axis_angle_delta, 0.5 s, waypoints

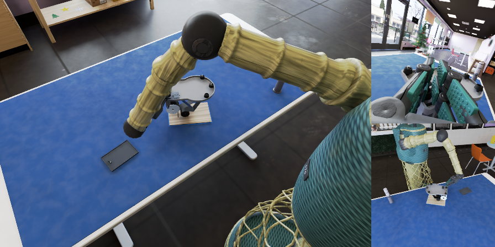R 766 -262 239, -12 -99 4, -99 12 -1, 8. Base. Camera 395 410 981, 23 -57 -79, -92 -38 0

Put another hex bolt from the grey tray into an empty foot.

position: 0.0 0.0 -0.7; gripper: 0.0
base: 0.0 0.0 0.0
